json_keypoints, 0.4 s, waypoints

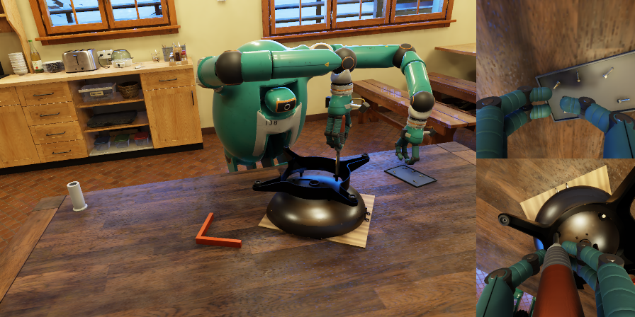R 490 -3 218, 0 0 -100, 39 -92 0, 18, tips 0 -19 146, 12 16 146, -12 17 147. L 429 358 36, -12 -4 -99, 93 -35 -10, 9, tips 0 14 129, 12 -12 131, -12 -12 131. Base. Camera 1248 -638 614, -85 34 -41, 41 91 -8
{"right": {"points": [489.4, -2.9, 337.8, 482.4, 14.7, 217.8, 497.2, -20.6, 217.8], "thumb": [0.0, -18.8, 145.7], "index": [11.5, 16.0, 146.1], "middle": [-11.5, 17.1, 146.5]}, "left": {"points": [443.6, 362.5, 154.9, 442.3, 352.4, 34.4, 415.4, 362.6, 37.3], "thumb": [0.0, 13.7, 129.5], "index": [11.5, -12.2, 130.6], "middle": [-11.5, -12.4, 130.6]}, "base": [0.0, 0.0, 0.000]}

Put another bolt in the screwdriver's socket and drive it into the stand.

{"right": {"points": [489.1, -3.1, 333.7, 485.3, 7.6, 213.6, 494.2, -13.6, 213.7], "thumb": [0.0, 0.0, 137.7], "index": [11.5, 4.1, 141.3], "middle": [-11.5, 1.9, 140.5]}, "left": {"points": [443.4, 362.5, 154.5, 442.3, 352.4, 34.1, 415.0, 362.8, 37.0], "thumb": [0.0, 13.8, 129.5], "index": [11.5, -12.9, 130.9], "middle": [-11.5, -12.7, 130.8]}, "base": [-0.2, 0.0, 0.000]}
